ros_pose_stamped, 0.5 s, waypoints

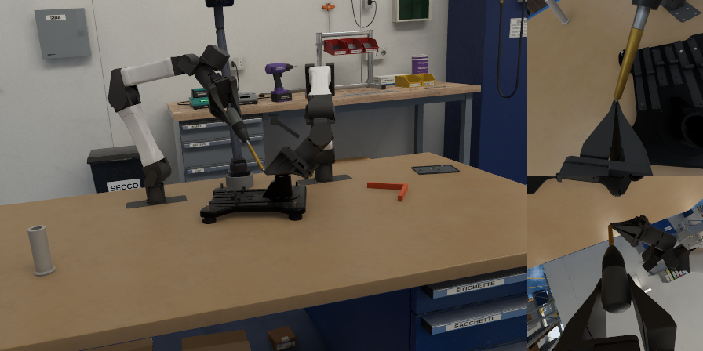R 286 -52 1045, 82 29 -49, -20 95 23, 37. L 389 14 907, -8 -73 -68, -80 45 -39, 1. Camera 1686 -300 1251, -94 22 -26, 24 97 -6
right_pose: {position: {x: 0.2856, y: -0.0518, z: 1.0448}, orientation: {x: -0.032, y: 0.863, z: 0.152, w: 0.481}}
right_gripper: {position: 0.0374}
left_pose: {position: {x: 0.3893, y: 0.0137, z: 0.9071}, orientation: {x: 0.397, y: -0.826, z: 0.339, w: 0.212}}
left_gripper: {position: 0.0014}

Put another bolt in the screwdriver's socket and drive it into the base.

right_pose: {position: {x: 0.2856, y: -0.0519, z: 1.0446}, orientation: {x: -0.033, y: 0.863, z: 0.151, w: 0.481}}
right_gripper: {position: 0.0274}
left_pose: {position: {x: 0.3878, y: 0.0130, z: 0.9057}, orientation: {x: 0.397, y: -0.826, z: 0.340, w: 0.211}}
left_gripper: {position: 0.0000}
